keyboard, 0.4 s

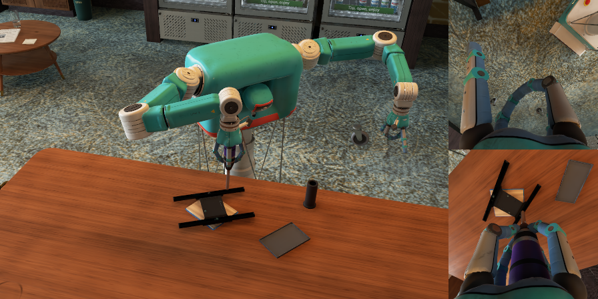R 22 891 1187, 0 100 0, -2 0 -100, 24, tips 0 -16 122, 18 0 122, 0 21 122, -18 0 122. L 672 1017 1493, 0 100 0, -96 0 -28, 0, tips 0 3 110, 83 0 119, 0 -4 110, -76 0 122. Base. Camera 1156, 0 58 81, 100 -1 0

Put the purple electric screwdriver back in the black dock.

R> a24 w8 e4 x15 L> a7 s32 e4 B 1 -1 0.6
